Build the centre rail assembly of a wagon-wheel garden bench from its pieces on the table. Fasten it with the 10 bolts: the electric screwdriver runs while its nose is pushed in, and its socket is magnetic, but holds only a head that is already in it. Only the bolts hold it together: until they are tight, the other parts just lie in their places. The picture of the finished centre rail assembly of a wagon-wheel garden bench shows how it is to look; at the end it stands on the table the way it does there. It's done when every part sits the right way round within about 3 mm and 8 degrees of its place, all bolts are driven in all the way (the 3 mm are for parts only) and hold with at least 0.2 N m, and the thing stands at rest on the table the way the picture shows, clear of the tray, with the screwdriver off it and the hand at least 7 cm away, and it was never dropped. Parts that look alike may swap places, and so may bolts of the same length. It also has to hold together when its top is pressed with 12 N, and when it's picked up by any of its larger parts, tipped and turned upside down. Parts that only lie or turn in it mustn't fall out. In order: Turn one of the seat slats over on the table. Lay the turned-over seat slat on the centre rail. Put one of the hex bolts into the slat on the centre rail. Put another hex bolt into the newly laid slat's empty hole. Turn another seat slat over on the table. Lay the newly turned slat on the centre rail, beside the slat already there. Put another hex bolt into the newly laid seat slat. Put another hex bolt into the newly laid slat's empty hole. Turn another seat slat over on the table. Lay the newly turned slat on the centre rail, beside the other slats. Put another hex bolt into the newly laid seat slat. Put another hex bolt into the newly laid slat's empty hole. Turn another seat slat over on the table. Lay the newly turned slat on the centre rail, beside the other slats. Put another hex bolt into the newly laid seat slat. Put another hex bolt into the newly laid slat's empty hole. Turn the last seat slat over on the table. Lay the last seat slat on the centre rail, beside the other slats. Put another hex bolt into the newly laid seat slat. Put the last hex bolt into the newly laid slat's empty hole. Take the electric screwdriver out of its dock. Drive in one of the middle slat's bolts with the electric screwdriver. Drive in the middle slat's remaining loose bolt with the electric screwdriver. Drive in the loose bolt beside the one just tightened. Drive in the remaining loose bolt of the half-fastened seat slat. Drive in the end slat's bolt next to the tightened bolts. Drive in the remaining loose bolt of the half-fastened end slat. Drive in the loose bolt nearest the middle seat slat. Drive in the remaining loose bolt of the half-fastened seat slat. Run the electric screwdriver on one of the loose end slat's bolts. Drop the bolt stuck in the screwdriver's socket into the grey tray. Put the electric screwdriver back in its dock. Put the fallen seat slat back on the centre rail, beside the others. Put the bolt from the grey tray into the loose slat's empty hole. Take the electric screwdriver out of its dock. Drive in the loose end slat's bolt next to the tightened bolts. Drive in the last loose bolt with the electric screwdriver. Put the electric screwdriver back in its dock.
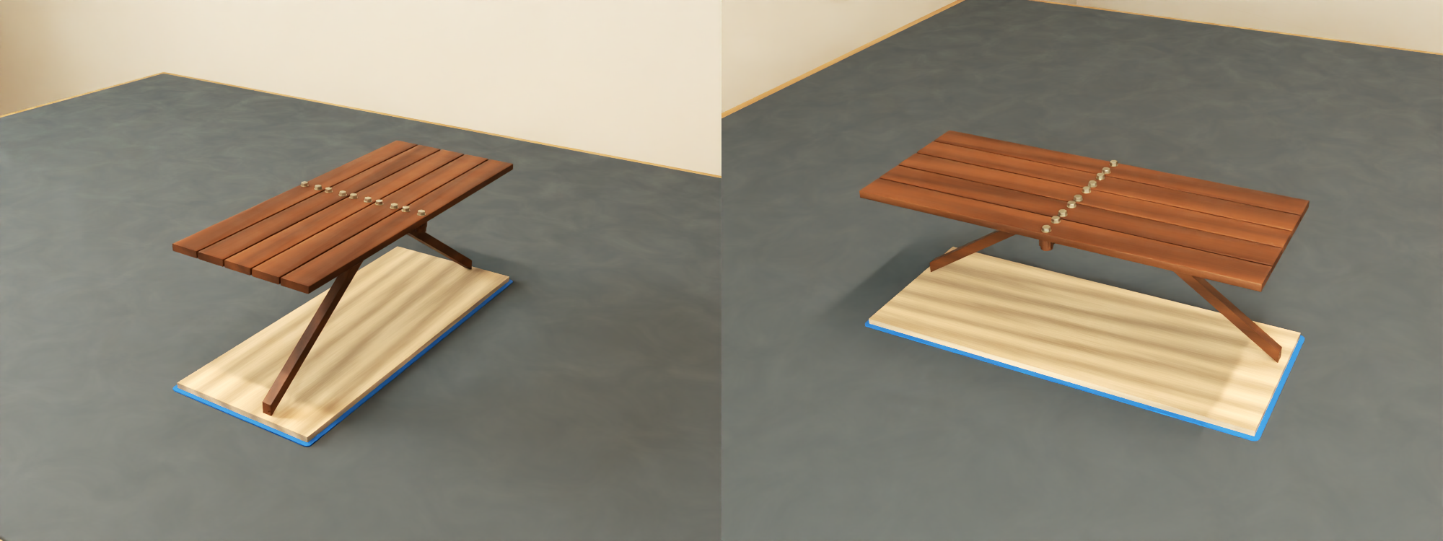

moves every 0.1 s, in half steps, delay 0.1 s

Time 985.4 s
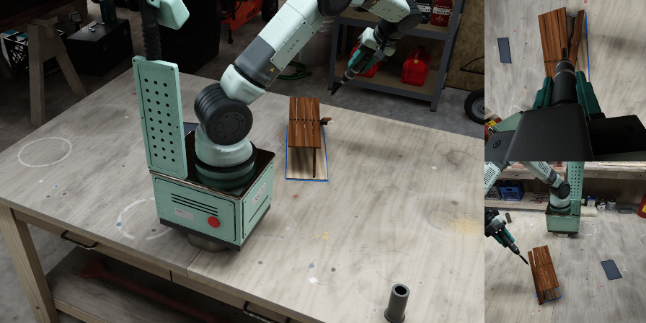C535 R581669609461585537591541501031e544588541

hold
hold
hold
hold
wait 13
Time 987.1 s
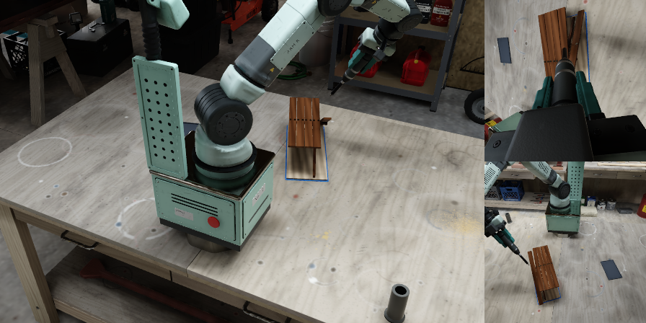C535 R581669609461585537591541501031e544588541

hold
hold
hold
hold
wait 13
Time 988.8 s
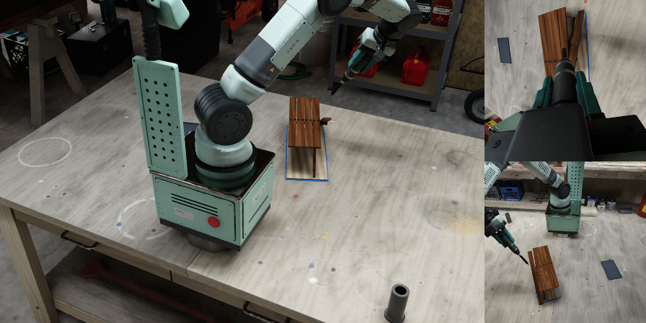C535 R581669609461585537591541501031e544588541

hold
hold
hold
hold
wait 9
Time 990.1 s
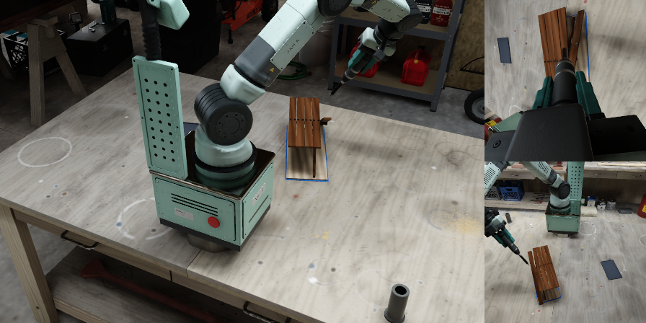C535 R581669609461585537591541501031e544588541

hold
hold
hold
hold
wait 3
